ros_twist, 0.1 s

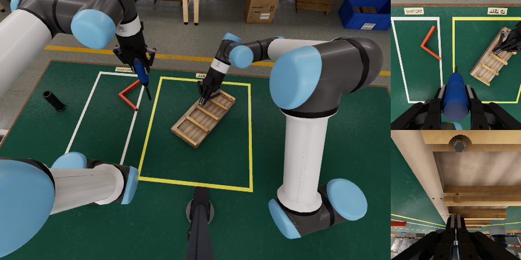R 480 30 55, -56 35 -75, -53 -85 0, 2. L 409 251 311, 0 0 -100, 0 -100 0, 35. Camera -96 7 845, 47 5 -88, 11 -99 0

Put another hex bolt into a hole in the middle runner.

right_twist: {linear: {x: 0.000, y: 0.001, z: -0.020}, angular: {x: 0.00, y: 0.00, z: 0.00}}
right_gripper: {position: 0.000}
left_twist: {linear: {x: 0.000, y: 0.000, z: 0.000}, angular: {x: 0.00, y: 0.00, z: 0.00}}
left_gripper: {position: 0.020}
